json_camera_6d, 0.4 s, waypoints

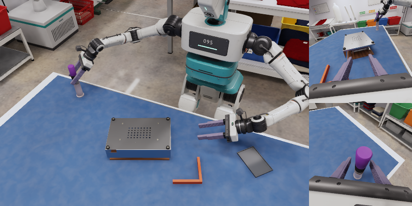R -485 -144 1574, -64 69 33, -34 -64 68, 70. L 220 135 1264, -91 16 39, 18 -69 70, 60. Base. Camera 1111, -5 -71 -70
{"right": {"position": [-0.485, -0.144, 1.574], "rotation": [-0.687, -0.323, -0.651, -0.344, -0.644, 0.683], "gripper": 0.070}, "left": {"position": [0.220, 0.135, 1.264], "rotation": [-0.384, -0.704, -0.598, 0.180, -0.692, 0.699], "gripper": 0.060}, "base": [0.000, 0.000, 0.000]}

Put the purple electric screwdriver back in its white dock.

{"right": {"position": [-0.456, -0.164, 1.570], "rotation": [-0.683, -0.329, -0.653, -0.345, -0.642, 0.685], "gripper": 0.070}, "left": {"position": [0.220, 0.135, 1.264], "rotation": [-0.379, -0.704, -0.600, 0.177, -0.692, 0.700], "gripper": 0.060}, "base": [0.000, 0.000, 0.000]}
